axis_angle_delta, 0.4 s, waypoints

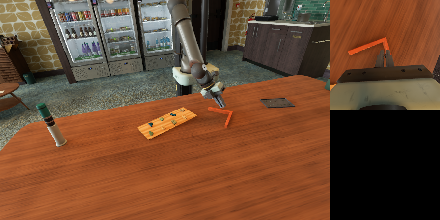R 556 -16 73, 27 51 -82, 71 46 52, 6. Base. Camera 1220 -443 522, -84 15 -53, 22 97 -8

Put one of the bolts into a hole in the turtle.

position: 0.2 -9.5 0.1; rotation: 0.48 0.19 -0.86 27.7; gripper: 0.3
base: 0.0 0.0 0.0
